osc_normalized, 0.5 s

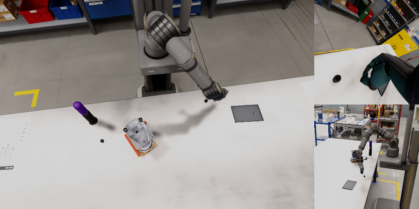R 336 294 56, 1 0 -100, -41 91 -1, 0, tips 15 34 90, 16 45 91, 5 37 55. Base. Camera 754 -33 870, -46 0 -89, 9 100 -4

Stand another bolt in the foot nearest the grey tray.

[-0.044, -0.146, -0.137, 0.002, -0.004, 0.029, 1.00, 0.000, 0.000, 0.000, 0.000, 0.000, 0.000, 0.000, 0.000, 0.000, 0.000, 0.000, 0.000]
